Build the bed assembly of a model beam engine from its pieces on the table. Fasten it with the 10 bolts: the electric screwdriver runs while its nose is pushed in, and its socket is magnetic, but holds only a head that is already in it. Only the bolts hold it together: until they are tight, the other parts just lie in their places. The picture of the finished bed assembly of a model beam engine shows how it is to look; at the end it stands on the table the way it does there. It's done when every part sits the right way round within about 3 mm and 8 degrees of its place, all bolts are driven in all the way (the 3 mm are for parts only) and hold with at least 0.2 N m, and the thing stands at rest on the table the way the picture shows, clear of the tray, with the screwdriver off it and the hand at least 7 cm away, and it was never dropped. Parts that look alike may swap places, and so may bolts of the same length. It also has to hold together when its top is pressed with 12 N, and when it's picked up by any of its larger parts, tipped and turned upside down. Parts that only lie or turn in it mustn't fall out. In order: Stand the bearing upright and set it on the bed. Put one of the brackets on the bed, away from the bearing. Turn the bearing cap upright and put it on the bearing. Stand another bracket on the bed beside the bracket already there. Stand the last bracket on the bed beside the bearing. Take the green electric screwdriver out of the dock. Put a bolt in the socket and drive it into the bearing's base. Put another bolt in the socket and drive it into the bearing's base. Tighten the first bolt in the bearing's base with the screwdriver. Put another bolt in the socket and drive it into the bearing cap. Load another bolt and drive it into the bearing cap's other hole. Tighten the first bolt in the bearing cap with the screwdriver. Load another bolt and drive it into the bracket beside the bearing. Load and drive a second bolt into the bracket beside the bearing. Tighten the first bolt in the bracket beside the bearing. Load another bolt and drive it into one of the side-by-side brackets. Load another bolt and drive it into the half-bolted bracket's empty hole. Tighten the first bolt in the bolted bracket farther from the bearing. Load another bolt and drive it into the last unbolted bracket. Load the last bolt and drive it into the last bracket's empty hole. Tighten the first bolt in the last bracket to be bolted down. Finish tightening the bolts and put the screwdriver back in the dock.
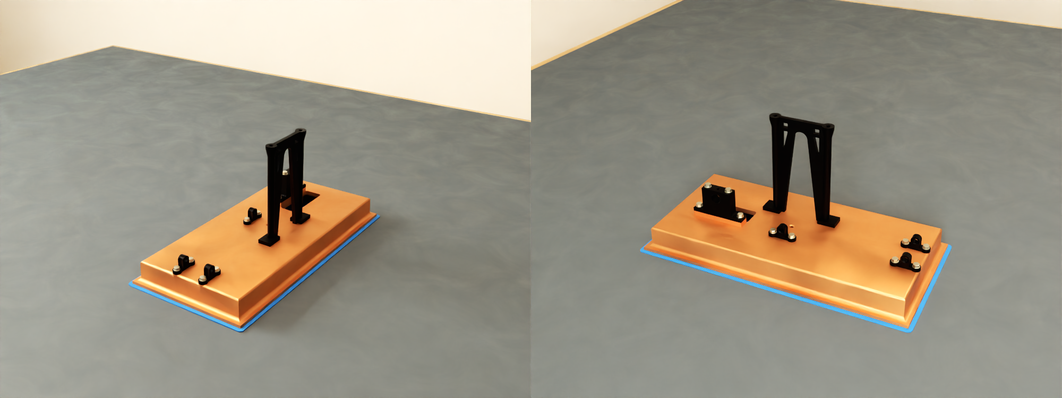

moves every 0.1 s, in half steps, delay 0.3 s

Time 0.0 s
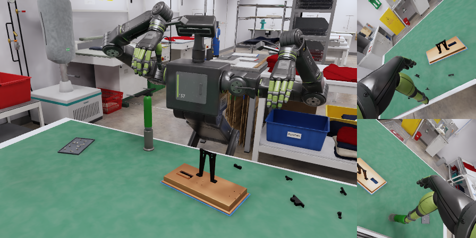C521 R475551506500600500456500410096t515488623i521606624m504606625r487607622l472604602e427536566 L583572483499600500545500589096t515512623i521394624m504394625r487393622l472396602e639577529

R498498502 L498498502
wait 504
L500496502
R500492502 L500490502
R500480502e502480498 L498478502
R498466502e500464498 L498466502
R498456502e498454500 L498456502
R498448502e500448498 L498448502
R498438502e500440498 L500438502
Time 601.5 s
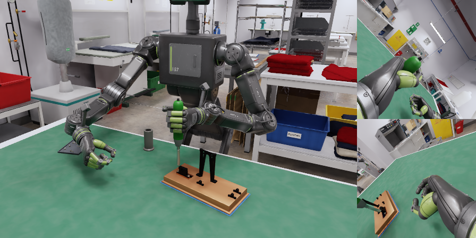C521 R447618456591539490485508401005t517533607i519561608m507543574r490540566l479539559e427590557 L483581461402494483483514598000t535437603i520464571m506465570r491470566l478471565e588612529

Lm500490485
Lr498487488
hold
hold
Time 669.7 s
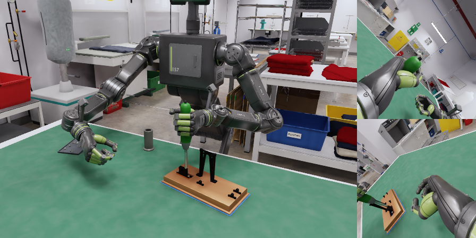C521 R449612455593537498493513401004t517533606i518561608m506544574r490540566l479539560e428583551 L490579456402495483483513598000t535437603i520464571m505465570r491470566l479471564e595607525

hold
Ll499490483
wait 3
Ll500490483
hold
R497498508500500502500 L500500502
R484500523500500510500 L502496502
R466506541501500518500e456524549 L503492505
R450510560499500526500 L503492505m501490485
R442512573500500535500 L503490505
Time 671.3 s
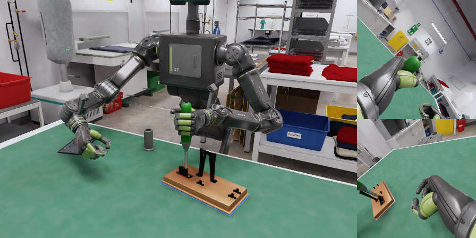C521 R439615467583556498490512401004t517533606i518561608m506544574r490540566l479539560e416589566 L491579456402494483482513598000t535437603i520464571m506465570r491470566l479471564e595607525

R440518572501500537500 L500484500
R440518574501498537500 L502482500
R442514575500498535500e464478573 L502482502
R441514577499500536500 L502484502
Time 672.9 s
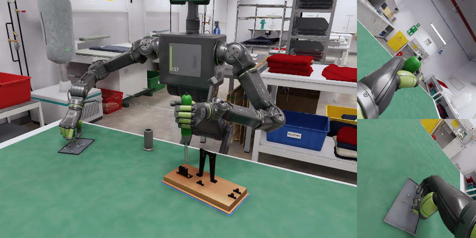C521 R388636525500600500484500401004t517533606i518561608m506544574r490540566l479539560e393577624 L491573456402494483482513598000t535437603i520464571m506465570r491470566l479471564e596604522

Ll501490483
hold
Lm500490485
hold
Ll500490483
hold
hold
hold
Lm500490484r498486489
hold
hold
hold
Lm501490485
hold
Lr498487488
hold
hold
hold
Lm500490485r499486488l499490483
Li502493485
hold
Ll500490483
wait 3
Lm499490484
hold
R506504499500492502500
R513510498500484502500
R513516498500484500500
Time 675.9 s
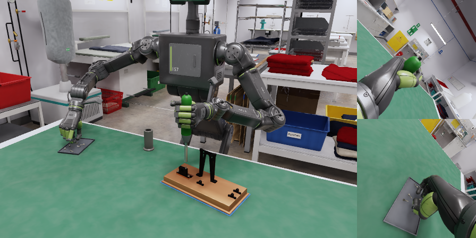C521 R388636525500600500484500401004t517533606i518561608m506544574r490540566l479539560e393577624 L491573456402493483482513598000t536437603i520464571m506465570r491470566l479471564e596604522

R510518500498488500500
R508516501498492500500 Li501492485m500490485
R504510501
hold
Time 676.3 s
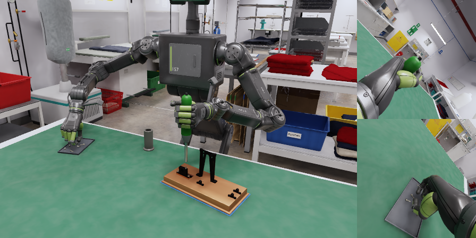C521 R390638525500600500493500400004t517533606i518561608m506544574r490540566l479539560e393578624 L491573456402493483482513598000t536437603i520464571m505465570r491470566l479471564e596604522

hold
Rt500504500i500496500
Rt500505500
Rt500504500i500495500
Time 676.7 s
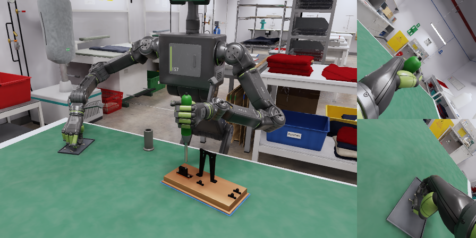C521 R391641524500600499496499400004t517533606i518561608m506544574r490540566l479539560e394579623 L491573456402493483482513598000t535437603i520464571m505465570r491470566l479471564e596604522

Ri500495500
Rt500501500i501495500
Rt500501500i501495500
Rt500502500 Lm501490485
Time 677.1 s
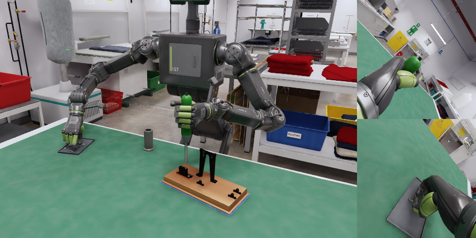C521 R391641524500600499496499400000t518537606i518557608m507544574r490540566l479539560e394579623 L491573456402493483482513598000t535437603i520464571m505465570r491470566l479471564e596604522

Rt500504500
hold
Rt500501499i500498499
Rt500501498i500497498m500500498r500500498l500500498 Lr498486488
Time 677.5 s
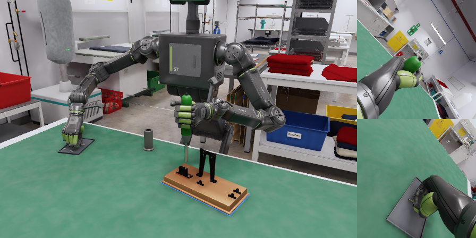C521 R391641524500600499496499400000t518538607i519552608m507544574r490540566l479539560e394579623 L491573456402493483482513598000t535437603i520464571m505465570r491470566l479471564e596604522

Rt500502498i500496498m500500497r500500497
R500500498m500500497l501500497 Lm500490485l501490483
R501498494m500500497r500501498
R501498494r500501498
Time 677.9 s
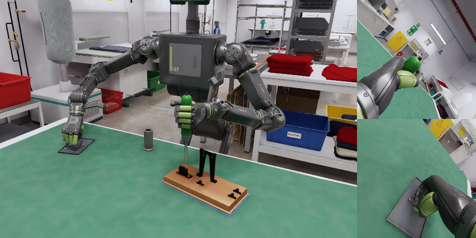C521 R391641524500600499496499400000t517539607i519552608m507544574r490540566l479539559e394579623 L491573456402493483482513598000t535437603i520464571m506465570r491470566l479471564e596604522

Rl500501499
R502498498 Ll500490483
hold
Rt501502499i500501499m500500501r500500501
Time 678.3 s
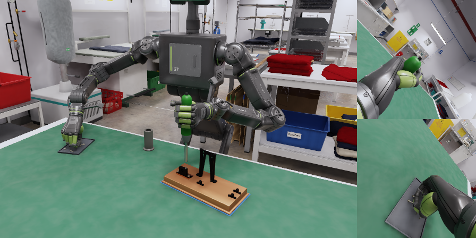C521 R391641523500600499496499400000t517539607i519550608m507544570r490541562l479539557e394580622 L491573456402493483482513598000t535437603i520464571m506465570r491470566l479471564e596604522

Rt501501500i500502500m500500502r500500502l500500502 Lm499490484
Rt500495500i499507500l500499503
Rt500494501i499508501m500500502r500500502
Rt500495500i499507500m499500502r500500502
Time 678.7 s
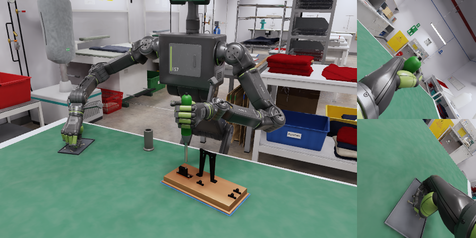C521 R391641523500600499496499400000t517539606i519551608m507544570r490541562l479540556e394580622 L491573456402493483482513598000t535437603i520464571m506465570r491470566l479471564e596604522

Rl500500501
Rm500500502
R500490500r500499501 Lm500490485
R500482502
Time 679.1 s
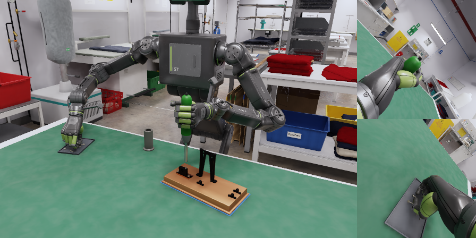C521 R391641523500600499496499400003t517534607i518559608m506544573r490541565l479539559e394580622 L491573456402493483482513598000t535437603i520464571m505465570r491470566l479471564e596604522

R495476503
R489474502 Ll499490483
R487478502
R490484500
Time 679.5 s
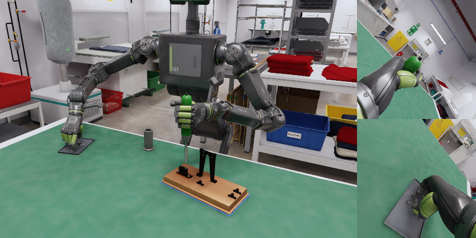C521 R391639523500600499496499400003t517534606i518560608m507544574r490540566l479539559e393579622 L491573456402493483482513598000t535437603i520464571m505465570r491470566l479471564e596604522

Ll500490483
hold
R502498502 Lm501490485
hold
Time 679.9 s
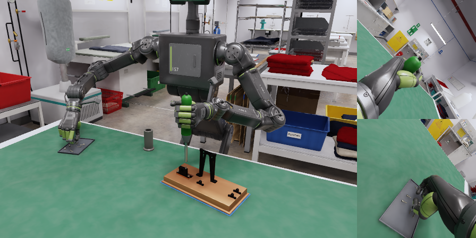C521 R388635523500600499496499400003t517534606i518560608m507544574r490540566l479539559e392577622 L491573456402493483482513598000t535437603i520464571m505465570r491470566l478471564e596604522

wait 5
Lm500490484
hold
hold
hold
hold
Lr499486489
Lm500490485
hold
hold
hold
hold
Ll501490483
Lr498487488
Lm499490485
hold
hold
Ll500490483
hold
Li502493484
Lm500490484
hold
hold
hold
hold
Li501492485
Lm500490485
hold
hold
Ll499490483
R508502501500496500500
R514508503500490500500
R518516503502486500500 Ll500490483
R517520505502486500500
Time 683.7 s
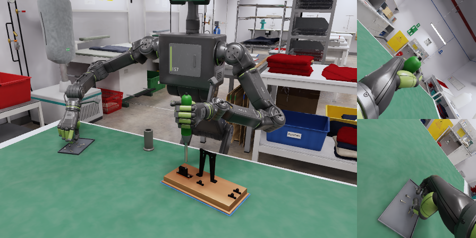C521 R388635523500600499497499400003t517534606i518560608m507544574r490540566l479539559e393577622 L491573456402493483482513598000t535437603i520464571m505465570r491470566l479471564e596604522

R511516504500490500500 Lm501490485
R504512503
hold
R502500500
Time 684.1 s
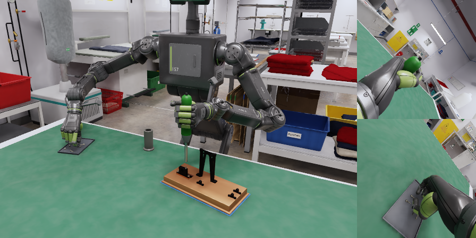C521 R391639523500600500506500400003t517534606i518560608m507544574r490540566l479539559e393578622 L491573456402493483482513598000t535437603i520464571m505465570r491470566l478471564e596604522

hold
Lm500490485
hold
R502498502
R502502502 Lr499486489
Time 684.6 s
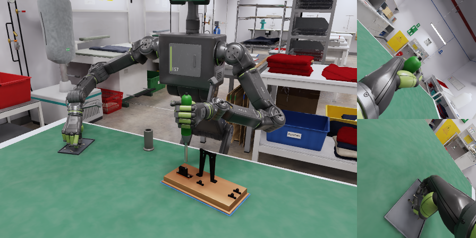C521 R391641524500600500507500400003t517534606i518560608m507544574r490540566l479539559e393579622 L491573456402493483482513598000t535437603i520464571m506465570r491470566l478471564e596604522

hold
R502504500t500502500i500498500
Rt500505500i500495500
hold
Ri501495500
Ri501495500
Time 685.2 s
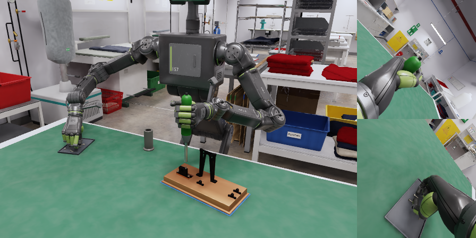C521 R391642523500600500507500400002t517535606i518559608m507544574r490540566l479539559e394580621 L491573456402493483482513598000t535437603i520464571m506465570r491470566l479471564e596604522

Rt500501500i501495500 Lm499490484
Rt500498500i500499500 Lr498487488
R502500502t500502498i500497498m500500498r500500498l500500499
R500502502m500500497r500500497l500500497
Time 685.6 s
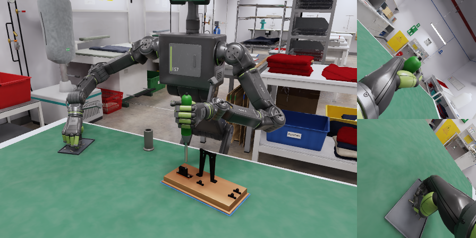C521 R391642523500600500507500400000t518538606i519554608m507544574r490540566l479539559e394580621 L491573456402493483482513598000t535437603i520464571m506465570r491470566l479471564e596604522

R500502502 Ll501490483
Rm500500497r500500497 Lm500490485
R502502502m500500497r500500497l501501498
Rm500500497l501501498
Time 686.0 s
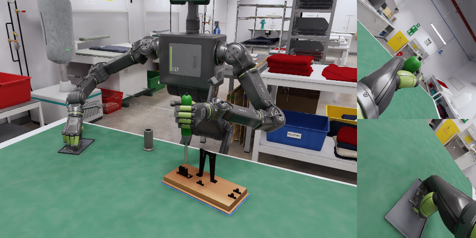C521 R391642523500600500507500400000t518538606i519552607m507544572r490540564l478539558e394580621 L491573456402493483482513598000t535437603i520464571m505465570r491470566l478471564e596604522

R502504502i500498500m500500497r499501498l500501498
hold
Rl500500499 Ll500490483
Rr500501499 Lr499486488
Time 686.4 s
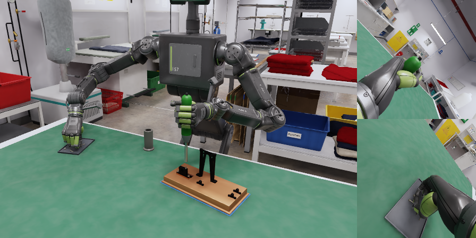C521 R391642523500600500507500400000t518538606i519552607m507544569r491540561l479540555e394580621 L491573456402493483482513598000t535437603i520464571m505465570r491470566l479471564e596604522

Rm500500499
Lm500490485
hold
hold
Re510520502
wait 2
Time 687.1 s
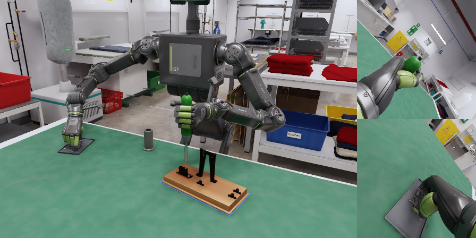C521 R391642523500600499507499400000t517538606i519551607m507544566r490541559l478540554e394580621 L491573456402493483482513598000t535437603i520464571m505465570r491470566l479471564e596604522

Lm501490485
hold
Ll499490483
hold
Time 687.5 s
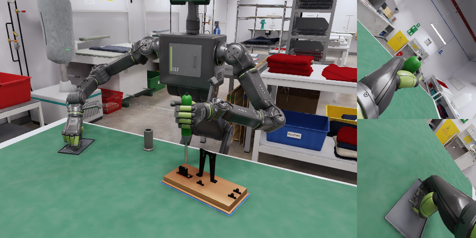C521 R391642523500600499507499400000t517538606i519551607m507544566r490541559l478540554e395582622 L491573456402493483482513598000t535437603i520464571m505465570r491470566l479471564e596604522

hold
Lm500490485l500490483
hold
hold
Lr498486489
hold
hold
Lm500490484
hold
hold
hold
Lr498487488
Lm499490485
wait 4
Lm500490485
hold
hold
R504494503500500498500 L492490509
R506476501501500496500t500502499i500499500m500500501 L478478520500502498500e493490480
R516462493502500490500t500502500m500500502r500500501l500500501 L461464534500504498500r499486488
R533462486502500478500t500501500r500500502 L449454548500506498500
R544470482502500468500m499500502l501499502 L439448556500506498500m501490485e452496463
R546474482503500464500m499500502r500500502 L436444561500506498500
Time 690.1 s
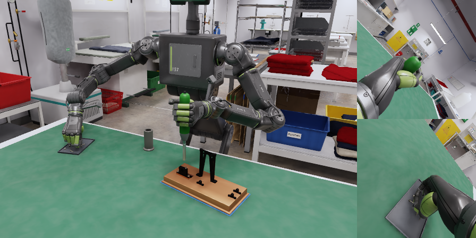C521 R392640523502600500507500400000t517538605i519551608m507544566r490541559l478540554e394581622 L488571458402494484483513598000t535437603i520464571m505465570r491470566l479471564e595604520

R546474482503500464500 L438446564500506498500e432496463
R546476482502500466500m500500502l500500501 L436446561500506498500
R548478482502500466500 L436446561500506498500e414494470
R550478483502500466500r500500501 L436446563500506500500
